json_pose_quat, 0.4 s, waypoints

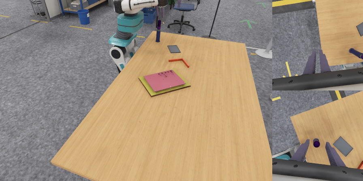R 276 169 262, 13 23 -96, 87 -50 0, 60. L 400 455 288, 0 0 -100, 0 -100 0, 13. Base. Camera 647 -1538 783, -26 72 -64, 94 34 0
{"right": {"position": [0.276, 0.169, 0.262], "rotation": [0.070, -0.858, -0.496, -0.115], "gripper": 0.060}, "left": {"position": [0.400, 0.455, 0.288], "rotation": [0.000, 1.000, 0.000, 0.002], "gripper": 0.013}, "base": [0.000, 0.000, 0.000]}

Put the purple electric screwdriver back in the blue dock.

{"done": true}
